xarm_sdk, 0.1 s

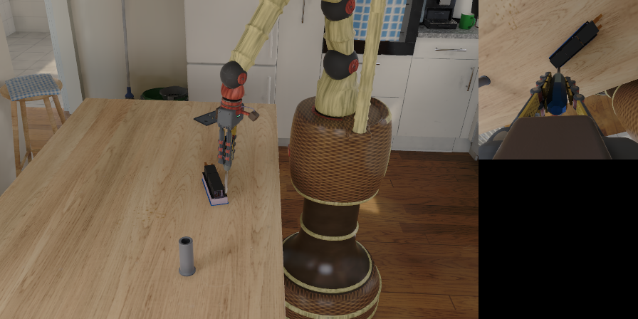R 425 369 181, 6 3 -100, -38 -92 -5, 29. Base. Camera 330 1735 944, 4 -87 -49, -100 -5 1
arm.set_servo_cartesian([425.5, 368.8, 180.8, -177.2, -2.4, -22.6])
arm.set_gripper_position(186)
base.move(0.0, 0.0, 0.0)

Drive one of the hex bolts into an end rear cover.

arm.set_servo_cartesian([425.3, 370.7, 181.0, -177.1, -2.3, -22.6])
arm.set_gripper_position(94)
